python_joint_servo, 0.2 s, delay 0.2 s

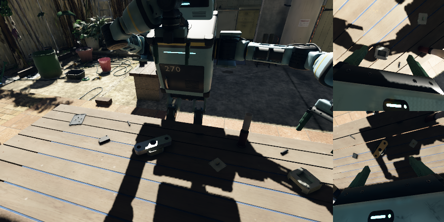R joints 133 2 -69 78 -74 115 -97, 431 32 455, 0 0 -100, 0 100 0, 110. L joints 120 71 -92 67 -75 87 -56, 527 561 252, 16 -25 -96, -79 -61 2, 110. Torso joints 433. Base. Camera 1108 221 690, -79 -26 -55, -28 96 -4
right.servo_j([2.323, 0.042, -1.201, 1.360, -1.293, 1.999, -1.699])
right.gripper.move(0.110)
left.servo_j([2.101, 1.247, -1.598, 1.168, -1.313, 1.519, -0.981])
left.gripper.move(0.110)
torso.move(0.433)
base.move(0.000, 0.000, 0.000)

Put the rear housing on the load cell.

right.servo_j([2.328, 0.041, -1.199, 1.357, -1.292, 2.001, -1.698])
left.servo_j([2.216, 1.217, -1.718, 1.148, -1.458, 1.620, -1.009])
torso.move(0.432)
